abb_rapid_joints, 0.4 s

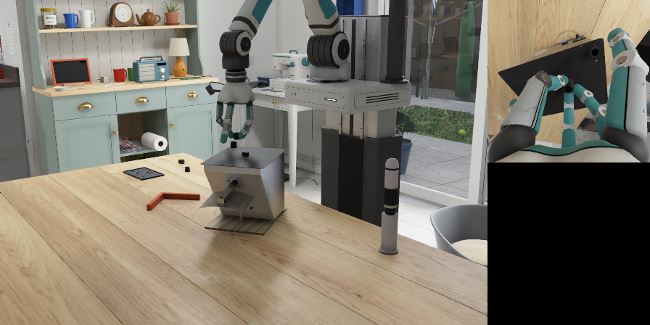R joints -15 21 117 -1 42 -129, 507 115 245, 0 -1 -100, -81 58 -1, 13, tips 0 -15 146, 89 -29 145, 9 11 147, -8 12 147, -100 -32 140. Torso joints 750. Base. Camera 1396 1487 571, -54 -81 -24, -83 56 -2
MoveAbsJ [-14.6,20.9,117.4,-0.6,41.8,-129.3], vmax, fine, tool0;
g_MoveTo 13.4;
Set_thumb [0.0,-15.5,146.4];
Set_index [89.1,-28.7,145.0];
Set_middle [8.6,11.3,146.8];
Set_ring [-8.3,11.7,146.6];
Set_little [-99.9,-32.2,140.1];
Set_torso [750.2];
Set_base [0.0,0.0,0.0];

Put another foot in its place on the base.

MoveAbsJ [-23.2,27.1,108.0,0.2,44.8,-130.6], vmax, fine, tool0;
g_MoveTo 0.0;
Set_thumb [0.0,-7.5,142.4];
Set_index [89.2,-28.7,144.9];
Set_middle [3.9,5.5,142.6];
Set_ring [-3.5,4.7,141.7];
Set_little [-100.3,-32.3,139.9];
Set_base [0.0,0.1,0.0];
